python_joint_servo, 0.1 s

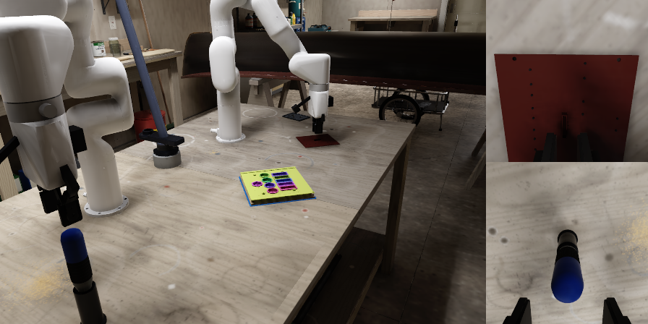R joints -21 -2 -22 114 -1 68 -123, 399 -650 258, 0 0 -100, -99 17 0, 56. L joints -27 -3 8 150 0 32 -156, 403 450 67, 0 0 -100, -68 73 0, 16. Camera 950 -951 555, -50 77 -39, 85 53 -4
right.servo_j([-0.362, -0.035, -0.390, 1.992, -0.013, 1.181, -2.143])
right.gripper.move(0.056)
left.servo_j([-0.476, -0.045, 0.145, 2.627, 0.000, 0.563, -2.727])
left.gripper.move(0.016)

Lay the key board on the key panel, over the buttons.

left.servo_j([-0.475, 0.024, 0.141, 2.637, -0.002, 0.485, -2.728])
